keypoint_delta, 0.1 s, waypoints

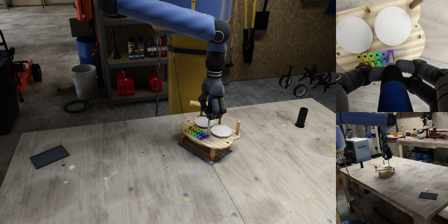R 178 599 1009, -3 100 -7, 44 -5 -90, 10, tips 0 -19 157, 15 14 159, -15 13 158. Base. Camera 793, 0 50 87, 100 0 0

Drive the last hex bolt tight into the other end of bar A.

R499501499504499493496500509t500514493i500487493m500488493 B500500500
